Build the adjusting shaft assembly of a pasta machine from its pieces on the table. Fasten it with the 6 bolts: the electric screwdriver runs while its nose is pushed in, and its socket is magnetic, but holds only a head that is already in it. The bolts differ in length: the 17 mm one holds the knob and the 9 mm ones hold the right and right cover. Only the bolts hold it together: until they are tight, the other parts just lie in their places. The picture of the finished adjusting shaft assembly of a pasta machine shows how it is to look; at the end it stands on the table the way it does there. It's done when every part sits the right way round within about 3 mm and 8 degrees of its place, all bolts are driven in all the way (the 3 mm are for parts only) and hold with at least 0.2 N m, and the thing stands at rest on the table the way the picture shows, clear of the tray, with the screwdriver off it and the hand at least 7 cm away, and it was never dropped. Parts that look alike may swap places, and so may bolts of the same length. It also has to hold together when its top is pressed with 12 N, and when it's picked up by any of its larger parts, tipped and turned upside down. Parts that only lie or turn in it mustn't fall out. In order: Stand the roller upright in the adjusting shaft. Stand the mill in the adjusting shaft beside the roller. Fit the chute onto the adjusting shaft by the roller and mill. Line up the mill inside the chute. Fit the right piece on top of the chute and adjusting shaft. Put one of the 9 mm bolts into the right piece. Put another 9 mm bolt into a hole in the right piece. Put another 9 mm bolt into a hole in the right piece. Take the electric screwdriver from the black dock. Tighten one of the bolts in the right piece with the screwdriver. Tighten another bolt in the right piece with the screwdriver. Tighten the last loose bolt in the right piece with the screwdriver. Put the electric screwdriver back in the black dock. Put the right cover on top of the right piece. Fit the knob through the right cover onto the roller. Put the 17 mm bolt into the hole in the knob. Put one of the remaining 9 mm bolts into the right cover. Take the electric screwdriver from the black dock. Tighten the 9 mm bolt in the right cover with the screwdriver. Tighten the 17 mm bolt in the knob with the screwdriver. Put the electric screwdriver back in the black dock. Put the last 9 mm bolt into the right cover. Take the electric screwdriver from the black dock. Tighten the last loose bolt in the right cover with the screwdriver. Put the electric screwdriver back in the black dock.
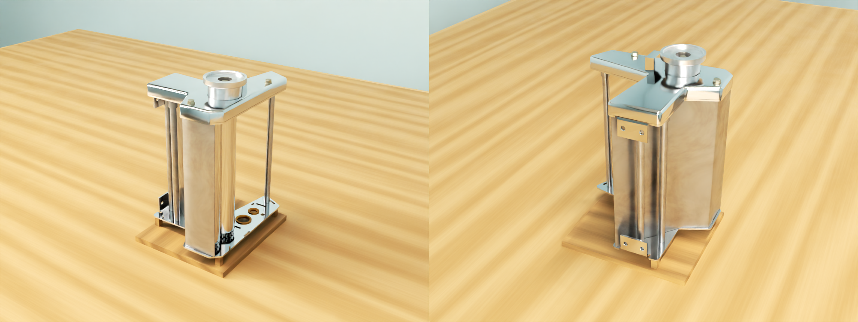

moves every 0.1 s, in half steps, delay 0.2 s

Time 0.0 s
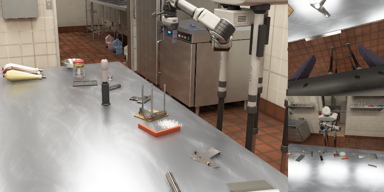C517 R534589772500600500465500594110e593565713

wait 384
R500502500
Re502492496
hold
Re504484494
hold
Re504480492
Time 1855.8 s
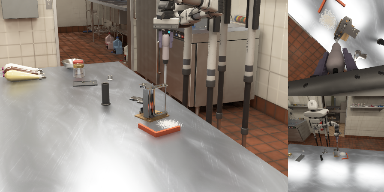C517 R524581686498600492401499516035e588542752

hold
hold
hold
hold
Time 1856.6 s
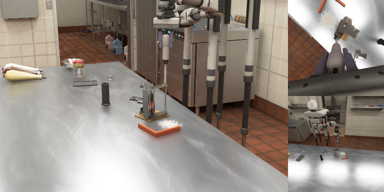C517 R524581686498600492401499516035e588542752

hold
hold
hold
hold
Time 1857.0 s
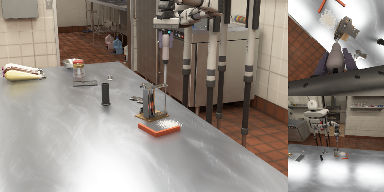C517 R524581686498600492401499516035e588542752

R500510498
hold
hold
hold
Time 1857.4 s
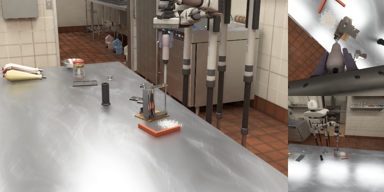C517 R524581686498600492401499516035e588542752

hold
hold
hold
hold
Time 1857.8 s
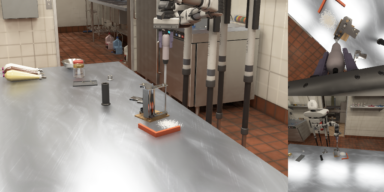C517 R524581686498600492401499516035e588542752

hold
hold
hold
hold
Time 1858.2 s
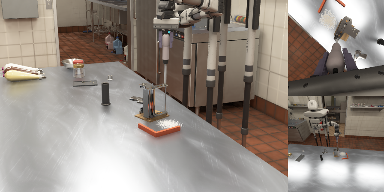C517 R524581686498600492401499516035e588542752

hold
hold
hold
hold
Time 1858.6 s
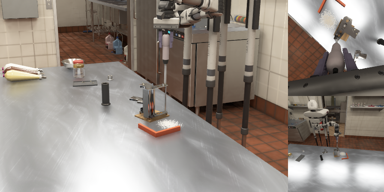C517 R524581686498600492401499516035e588542752

hold
hold
hold
hold
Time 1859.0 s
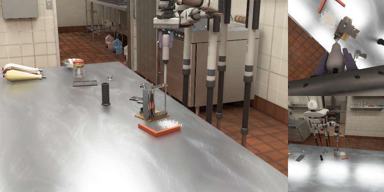C517 R524581686498600492401499516035e588542752

hold
hold
hold
hold
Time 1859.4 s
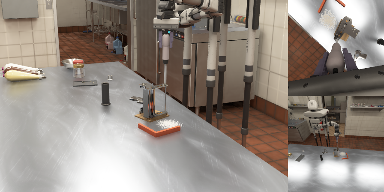C517 R524581686498600492401499516035e588542752

hold
hold
hold
hold
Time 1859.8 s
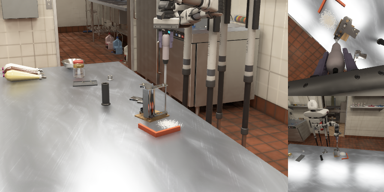C517 R524581686498600492401499516035e588542752

hold
hold
hold
hold
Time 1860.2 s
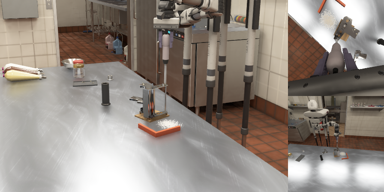C517 R524581686498600492401499516035e588542752

hold
hold
hold
hold
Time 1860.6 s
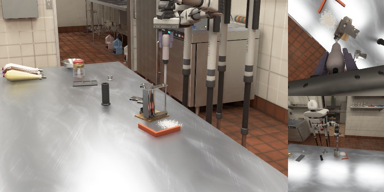C517 R524581686498600492401499516035e588542752

hold
hold
hold
hold
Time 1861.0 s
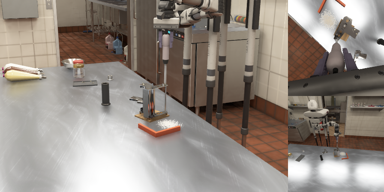C517 R524581686498600492401499516035e588542752

hold
hold
hold
hold
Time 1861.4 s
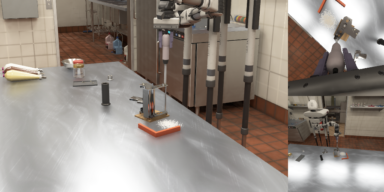C517 R524581686498600492401499516035e588542752

hold
hold
hold
hold
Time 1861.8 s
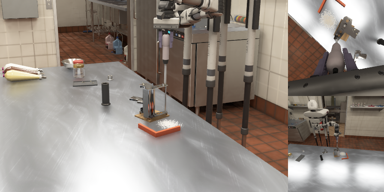C517 R524581686498600492401499516035e588542752

hold
hold
hold
hold
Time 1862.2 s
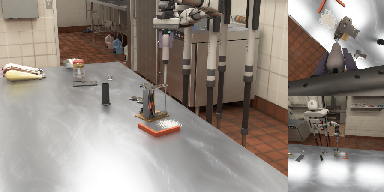C517 R524581686498600492401499516035e588542752

hold
hold
hold
hold
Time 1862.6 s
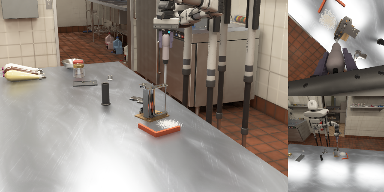C517 R524581686498600492401499516035e588542752

hold
hold
hold
R498506498
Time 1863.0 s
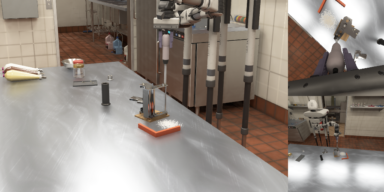C517 R524581686498600491401499516035e588542752

R498500500
R492498502496500496500
R480502511492500488500
R469504517487502480500
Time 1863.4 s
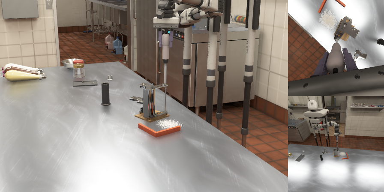C517 R523580686498600491401500516035e588542752

R465504519485502476500
R470504515487496482500
R484502509492482492500
R494498502494472502500
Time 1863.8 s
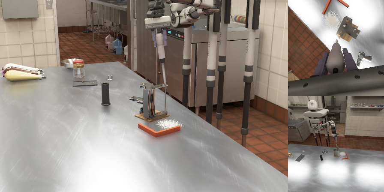C517 R517581690513598483402516515035e583537752

R500498500494468504500
R500498500494468504500
R498500500492468504500
R498500500492470504500
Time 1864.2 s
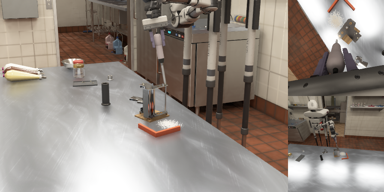C517 R516581690517597482402516494035e580536751

R500502500494470504500
R500502500494468504500
R500502500494468504500
R500502500494468504500
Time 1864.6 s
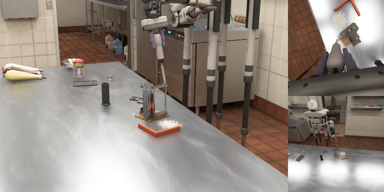C517 R516581690519596482405513470035e579535751

R500502500494468504500
R500502500494468504500
R500502500494468506500
R500502500496468506500
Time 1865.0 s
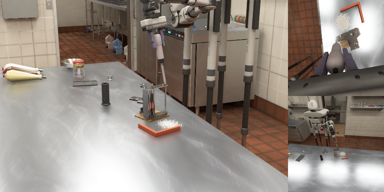C517 R516581690522596482415509448035e578534751

R498502500496470504500
R498502500494470504500
R500502500494468504500
R500502500496472506500
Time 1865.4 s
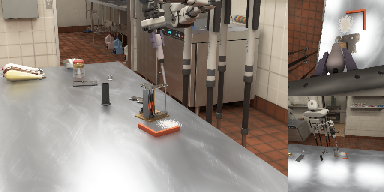C517 R516581690524596483430505429035e577534751

R500502500498484504500
hold
hold
R500500500
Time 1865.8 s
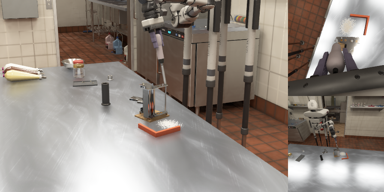C517 R516581691525596484442501418035e576534751

hold
hold
hold
hold
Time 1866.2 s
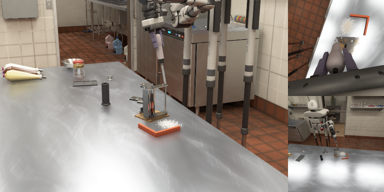C517 R516581691524596484442501418035e576533751

Re498488504
hold
hold
hold
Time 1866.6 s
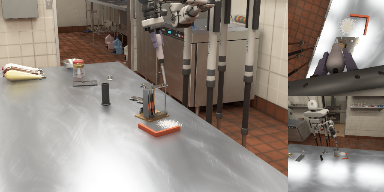C517 R516581690524596484442501418035e576532751

hold
hold
hold
hold
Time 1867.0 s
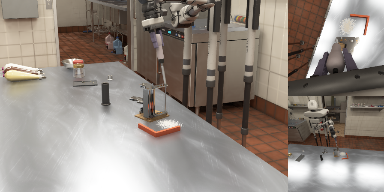C517 R516581691524596484442501418035e576532752

hold
hold
hold
hold
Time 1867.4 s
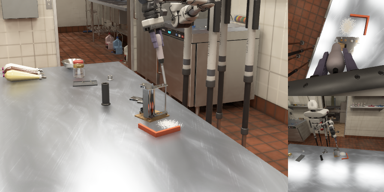C517 R516581691524596484442501418035e576532752

hold
hold
hold
hold
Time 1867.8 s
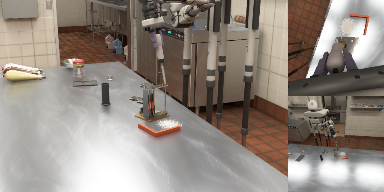C517 R516581691524596484442501418035e576532752

hold
hold
hold
hold
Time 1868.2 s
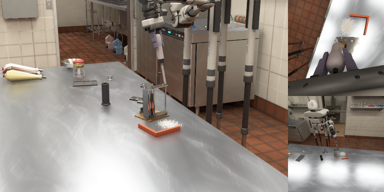C517 R516581691524596484442501418035e576532752

hold
hold
hold
hold
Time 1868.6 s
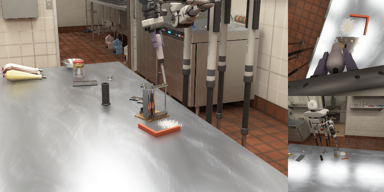C517 R516581691524596484442501418035e576532752

hold
hold
hold
hold
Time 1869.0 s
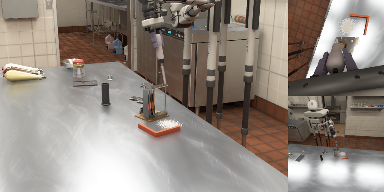C517 R516581691524596484442501418035e576532752

hold
hold
hold
hold
hold
